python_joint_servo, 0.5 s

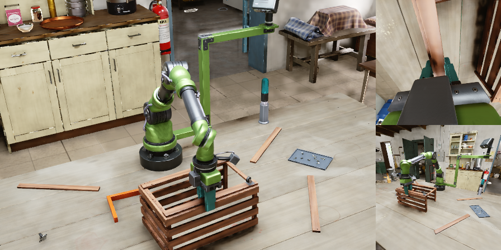R joints 0 38 -11 72 -17 83 53, 511 -57 146, 0 0 -100, -100 -5 0, 31. Camera 1514 -548 981, -81 36 -46, 42 90 -4
arm.servo_j([0.000, 0.666, -0.184, 1.259, -0.291, 1.443, 0.921])
arm.gripper.move(0.031)

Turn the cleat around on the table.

arm.servo_j([0.000, 0.632, -0.183, 1.194, -0.361, 1.584, 0.817])
arm.gripper.move(0.001)
